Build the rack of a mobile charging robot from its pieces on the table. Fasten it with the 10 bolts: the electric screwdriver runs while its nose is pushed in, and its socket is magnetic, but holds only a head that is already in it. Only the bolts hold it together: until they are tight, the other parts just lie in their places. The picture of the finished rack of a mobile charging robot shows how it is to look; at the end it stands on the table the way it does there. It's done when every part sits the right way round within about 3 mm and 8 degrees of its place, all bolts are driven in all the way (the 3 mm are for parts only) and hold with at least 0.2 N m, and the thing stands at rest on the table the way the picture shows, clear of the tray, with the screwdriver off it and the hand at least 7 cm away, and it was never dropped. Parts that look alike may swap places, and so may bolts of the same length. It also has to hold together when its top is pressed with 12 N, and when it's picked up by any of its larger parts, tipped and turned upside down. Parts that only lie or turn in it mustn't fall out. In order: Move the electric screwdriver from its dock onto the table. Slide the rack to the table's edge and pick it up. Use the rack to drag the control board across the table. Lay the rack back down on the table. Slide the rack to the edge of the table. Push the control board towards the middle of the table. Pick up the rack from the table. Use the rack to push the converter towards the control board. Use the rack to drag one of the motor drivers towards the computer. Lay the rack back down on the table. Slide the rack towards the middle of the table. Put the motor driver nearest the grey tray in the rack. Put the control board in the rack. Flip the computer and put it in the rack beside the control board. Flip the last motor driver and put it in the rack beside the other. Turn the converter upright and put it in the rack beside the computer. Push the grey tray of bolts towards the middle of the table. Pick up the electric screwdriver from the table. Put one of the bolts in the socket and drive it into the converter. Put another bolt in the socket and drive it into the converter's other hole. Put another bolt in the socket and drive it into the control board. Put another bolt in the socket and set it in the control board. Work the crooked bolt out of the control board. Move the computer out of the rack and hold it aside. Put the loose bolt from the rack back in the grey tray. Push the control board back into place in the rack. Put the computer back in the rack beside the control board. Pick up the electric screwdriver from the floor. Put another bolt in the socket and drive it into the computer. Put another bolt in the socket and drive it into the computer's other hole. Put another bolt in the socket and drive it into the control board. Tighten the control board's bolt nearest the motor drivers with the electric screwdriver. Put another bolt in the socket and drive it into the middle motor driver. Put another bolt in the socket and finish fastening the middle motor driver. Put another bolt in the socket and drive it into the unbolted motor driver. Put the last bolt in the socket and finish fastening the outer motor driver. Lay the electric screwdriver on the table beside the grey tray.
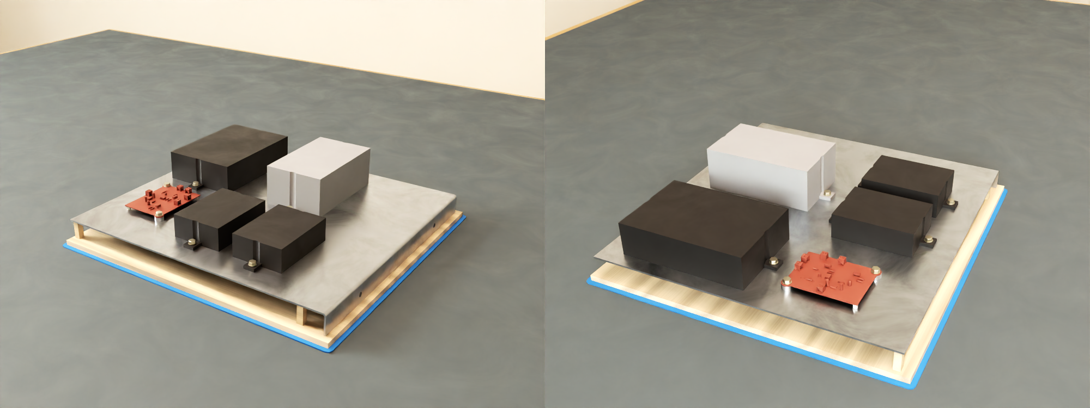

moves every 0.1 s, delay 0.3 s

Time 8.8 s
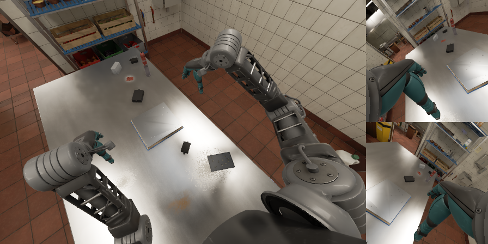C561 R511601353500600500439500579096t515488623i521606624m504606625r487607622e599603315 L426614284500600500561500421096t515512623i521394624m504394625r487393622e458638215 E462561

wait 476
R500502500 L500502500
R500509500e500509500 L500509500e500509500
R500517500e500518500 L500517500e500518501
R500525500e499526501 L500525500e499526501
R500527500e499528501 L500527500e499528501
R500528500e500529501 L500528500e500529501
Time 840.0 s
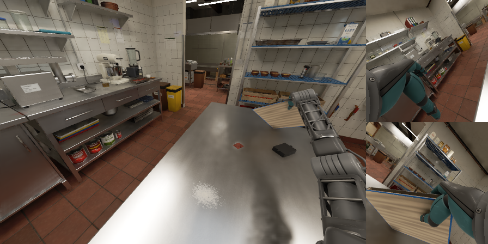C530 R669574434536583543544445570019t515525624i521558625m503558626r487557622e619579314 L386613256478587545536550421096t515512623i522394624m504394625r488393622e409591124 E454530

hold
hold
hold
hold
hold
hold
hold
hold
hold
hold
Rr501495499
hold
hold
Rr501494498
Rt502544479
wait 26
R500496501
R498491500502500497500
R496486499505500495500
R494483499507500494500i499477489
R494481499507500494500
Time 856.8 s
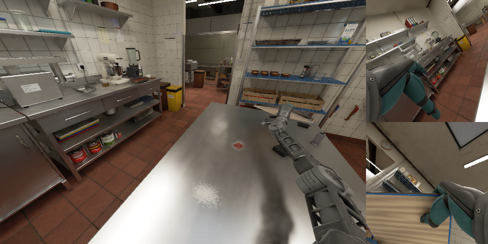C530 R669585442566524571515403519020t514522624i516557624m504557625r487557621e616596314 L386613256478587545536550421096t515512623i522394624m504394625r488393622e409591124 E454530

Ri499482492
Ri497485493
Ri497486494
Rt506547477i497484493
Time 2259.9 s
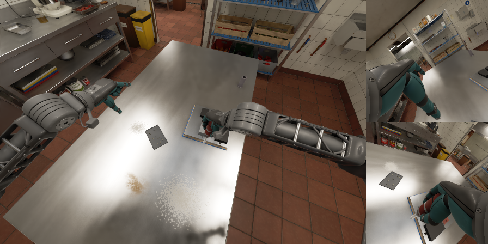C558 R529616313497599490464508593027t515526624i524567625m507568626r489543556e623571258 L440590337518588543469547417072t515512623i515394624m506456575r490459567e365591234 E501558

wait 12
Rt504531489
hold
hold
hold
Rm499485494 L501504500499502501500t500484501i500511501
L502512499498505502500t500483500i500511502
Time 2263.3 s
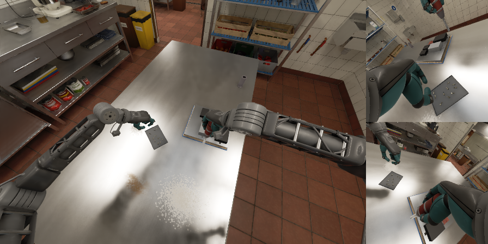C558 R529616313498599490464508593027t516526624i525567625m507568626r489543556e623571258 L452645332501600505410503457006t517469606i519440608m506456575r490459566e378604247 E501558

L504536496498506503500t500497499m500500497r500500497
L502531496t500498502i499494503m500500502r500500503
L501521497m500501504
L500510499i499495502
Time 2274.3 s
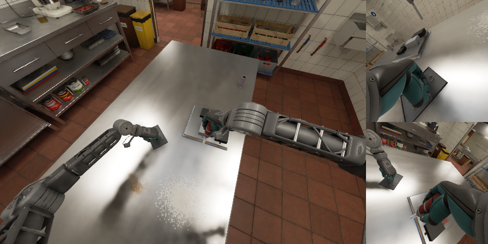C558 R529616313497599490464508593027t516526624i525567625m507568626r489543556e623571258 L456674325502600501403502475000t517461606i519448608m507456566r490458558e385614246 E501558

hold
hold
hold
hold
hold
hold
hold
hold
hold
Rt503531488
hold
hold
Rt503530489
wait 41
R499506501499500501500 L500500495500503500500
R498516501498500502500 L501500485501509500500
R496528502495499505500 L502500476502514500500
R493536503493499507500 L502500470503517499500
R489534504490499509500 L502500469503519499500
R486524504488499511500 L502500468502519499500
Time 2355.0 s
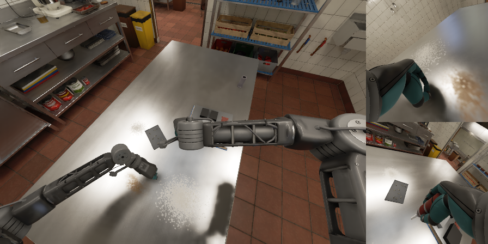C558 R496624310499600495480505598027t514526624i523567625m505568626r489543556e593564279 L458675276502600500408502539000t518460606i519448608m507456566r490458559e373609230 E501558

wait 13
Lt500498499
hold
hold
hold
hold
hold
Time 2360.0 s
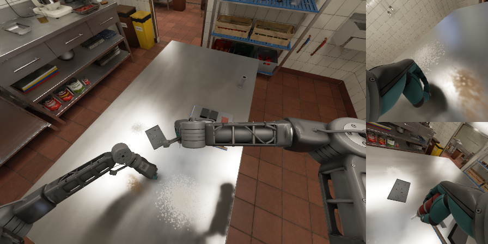C558 R497630311494599489478509597027t514526624i523567625m505568626r489543556e596568278 L458674277504600502411502546000t518461606i519448608m507456566r490458559e373610231 E501558

R500506505488496515500 L502504503503508498500
R499507504488496515500 L501506502501504499500
R499510503488497514500 L500509501
R498511503488497514500t504531488 L500508500
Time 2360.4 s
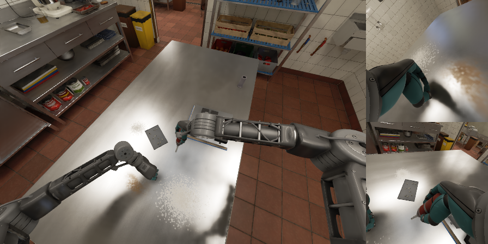C558 R497635312476593472471521593027t514526624i523567625m505568626r489543556e602576274 L459675279510599509422502563000t518461606i519448608m507456566r490458559e375611233 E501558

R498512503488497514500
R496513503488497514500 L500501500
R495515502488497514500
R494516501488497514500
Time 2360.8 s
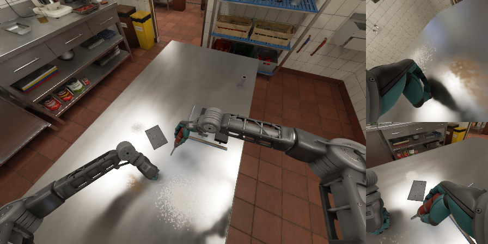C558 R495638312461580455461530587027t514526624i523567625m505568626r489543556e605583271 L460678279511599509425502566000t518461606i519448608m507456566r490458559e376613233 E501558

R494517500488497515500e490527495
R493517500488496515500
R492518500488497514500 Lt499498499
R491521498489497513500
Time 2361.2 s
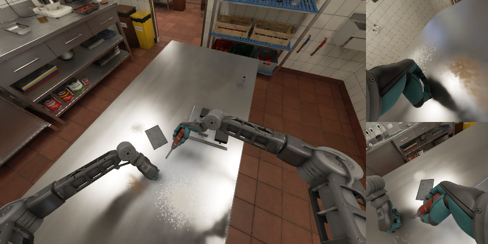C558 R493644312449562441451536579027t514526624i523567625m505568626r489543556e603594269 L460678279511599509425502566000t518461606i519448608m507456566r490458559e376613233 E501558

R490525496490497511500
R490527494493498508500 Lt500498499
R489527492496499505500
R489523490
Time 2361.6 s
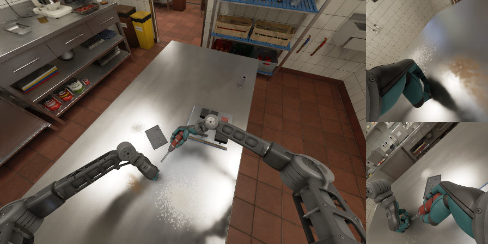C558 R490651312442540429440537570027t514526624i523567625m505568626r489543556e597606267 L460678279511599509425502566000t518461606i519448608m507456566r490458559e376613233 E501558

R489518489
R492511491
R496505495
hold
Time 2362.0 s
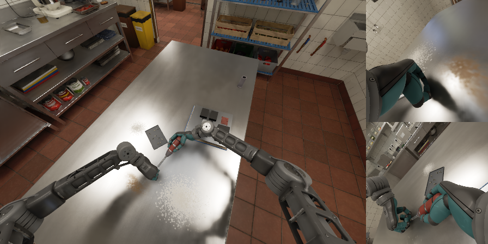C558 R485662308440529425435537566027t514526624i523567625m505568626r489543556e589615264 L460678279511599509425502566000t517461606i519448608m507456566r490458559e376613233 E501558

hold
hold
hold
hold
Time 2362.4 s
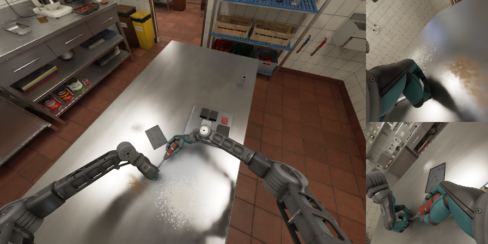C558 R483665306440529425435537566027t514526624i523567625m505568626r489543556e588617263 L460678279511599509425502566000t517461606i519448608m507456566r490458559e376613233 E501558

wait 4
Rt505530488
hold
hold
Rt504530489
hold
hold
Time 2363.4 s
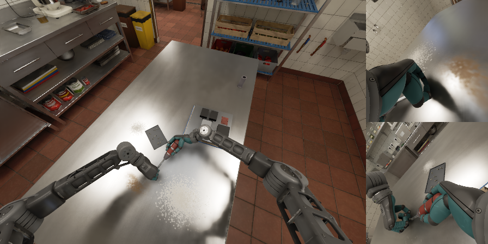C558 R483665306440530425435537567027t514526624i523567625m505568626r489543556e588617263 L460678279511599509425502566000t517461606i519448608m507456566r490458559e376613233 E501558

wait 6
Rm501485494
hold
Li501504497
hold
hold
hold
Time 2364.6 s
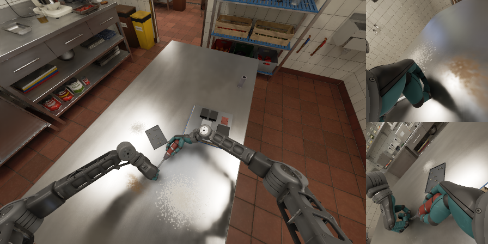C558 R483665306440530425435537567027t515526624i523567625m507568626r489543556e588617263 L460678279511599509425502566000t517461606i519448608m507456566r490458559e376613233 E501558

hold
hold
hold
hold
Rt505531489
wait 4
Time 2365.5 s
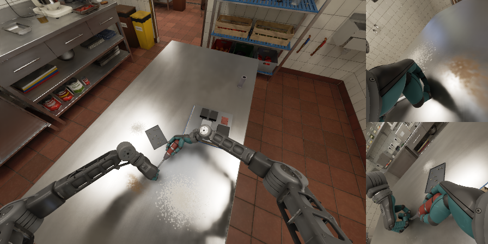C558 R483665306440530425435537567027t515526624i524567625m507568626r489543556e588617263 L460678279511599509425502566000t518461606i519448608m507456566r490458559e376613233 E501558

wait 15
Lt501498500
hold
Rm499485494 Lt501498499
hold
Lt500496498i500502500
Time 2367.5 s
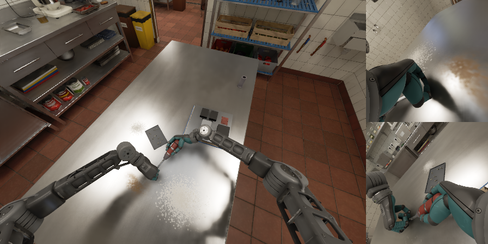C558 R483665306440530425435537567027t515526624i524567625m507568626r489543556e588617263 L460678279511599509425502566000t518461606i519448608m507456566r490458559e376613233 E501558

hold
hold
hold
hold
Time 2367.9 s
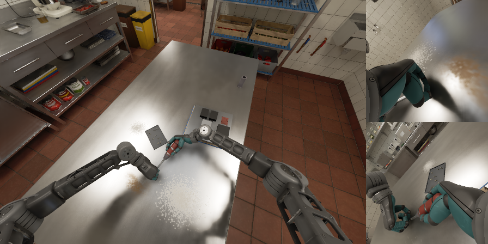C558 R483665306440530425435537567027t515526624i523567625m506568626r489543556e588617263 L460678279511599509425502566000t518460606i519449607m507456566r490458559e376613233 E501558

hold
R497501498
R495502496
R493504495
R494504496e498500501
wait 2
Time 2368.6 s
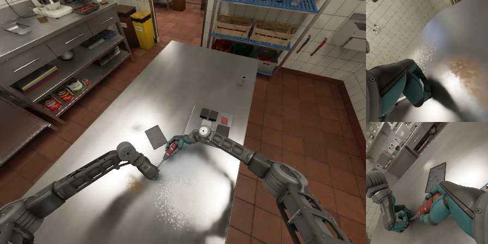C558 R482665305440530425435537567027t515526624i523567625m506568626r489543556e588617263 L460678279511599509425502566000t518460606i519449607m507456566r490458559e376613233 E501558

hold
R500499500
hold
hold
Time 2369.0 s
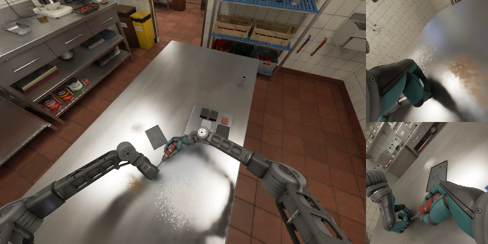C558 R480666304440530425435537566027t515526624i523567625m506568626r489543556e587617263 L460678279511599509425502566000t518460606i519449607m507456566r490458559e376613233 E501558

hold
hold
hold
hold
hold
hold
hold
hold
hold
hold
hold
hold
hold
hold
hold
hold
hold
hold
hold
hold
hold
hold
hold
hold
hold
hold
Rt504530489
hold
hold
hold
hold
hold
hold
hold
hold
hold
hold
hold
hold
Ri498484495
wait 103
R503498503
R509493510 Lt500500499i500498500m500500502r500501503
R516485519 L500496500t499504500i499494500m500499504r500501505
R522477527 L500485501t500506500i499492500m500501507r500501506
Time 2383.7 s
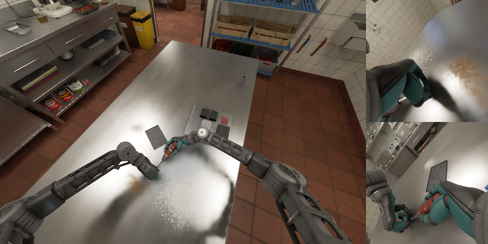C558 R480666304440530425435537567027t515526624i524567625m506568626r489543556e587617263 L460678279511599509425502566000t518460606i519449607m507456566r490458559e376613233 E501558

R525471531 L498473499t500505500r500501505
R526469531 L493463494m500501504e485480498
R523471527 L489458489
R517478521 L487457486
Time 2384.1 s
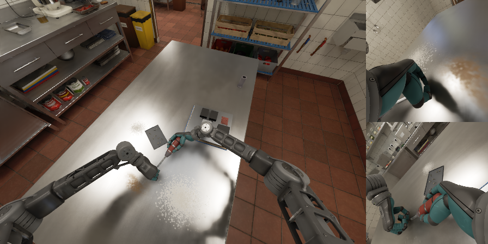C558 R486661310440530425435537567027t515526624i524567625m506568626r489543556e589614265 L460676279511599509425502566000t518463606i519444607m507456570r490459563e376612233 E501558

R511486513e500490506 L488462486
R505494506 L490471489
L493481493
hold
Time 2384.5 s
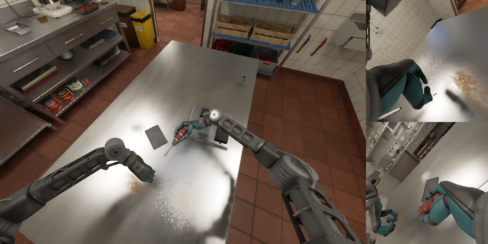C558 R495650321440530426435537567027t515526624i524567625m506568626r489543556e591608268 L456659275511599510425502566001t518465606i518441607m507457574r490460566e369602231 E501558

hold
hold
L500500500
hold
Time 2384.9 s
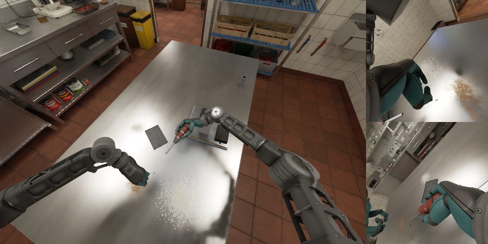C558 R497648323440530425435537567027t515526624i524567625m506568626r489543556e591607269 L453651272511599509425502566001t518465606i518441607m507457574r490460566e365596228 E501558

hold
hold
hold
hold
hold
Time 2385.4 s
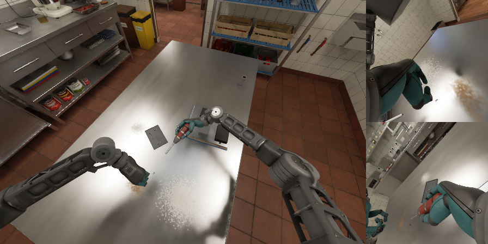C558 R497649323440530425435537567027t515526624i524567625m506568626r489543556e590607269 L453651272511599509425502566001t518465606i518441607m507457574r490460566e365596228 E501558

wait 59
Rt505530490
hold
Rm499484493
Rt504530489
hold
Rm500485494
hold
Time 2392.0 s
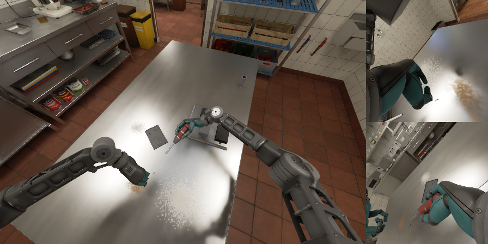C558 R497649323440530425435537567027t516526624i524567625m506568625r489543556e590607269 L453651272511599509425502566001t518465606i518441607m507457574r490460566e365596228 E501558

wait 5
Rt503530490
Rt503530489
hold
hold
hold
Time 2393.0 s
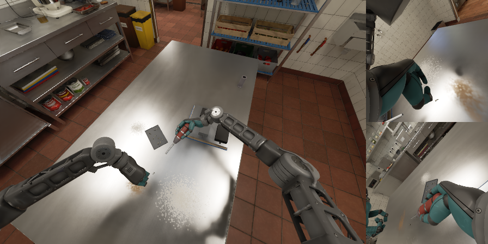C558 R497649323440530425435537567027t515526624i524567625m505568625r489543556e590607269 L453651272511599509425502566001t518465606i518441607m507457574r490460566e365596228 E501558

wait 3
Rt503530489
L501500501
L505504506499501501500
L511509512498502503500
R501499501 L519517519495504505500
L525523524493505506500
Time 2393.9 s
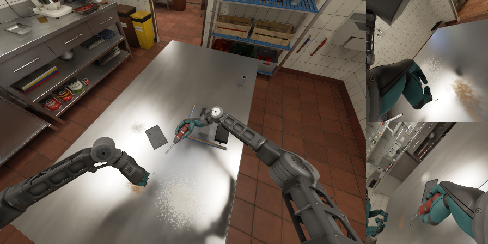C558 R497649323440530425435537567027t515526624i524567625m505568625r489543556e590607269 L453651272511599509425502566001t518465606i518441607m507457574r490460566e365597228 E501558

L522529522494505505500
L515531516497503504500
L505529507
L500524501500501501500
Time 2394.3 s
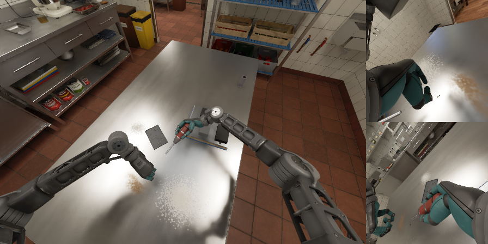C558 R497649323440530425435537566027t515526624i524567625m505568625r489543556e591607269 L459657278505600502428502569001t518465606i518441607m507457574r490460566e375607239 E501558

L499515499
hold
hold
hold
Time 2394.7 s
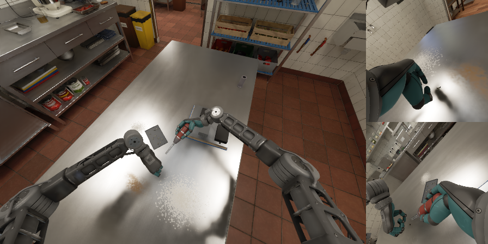C558 R497648323440530425435537566027t515526624i524567625m505568625r489543556e590607269 L463669282502600499430502572001t518465606i518441607m507457574r490460566e383614244 E501558

hold
hold
hold
hold
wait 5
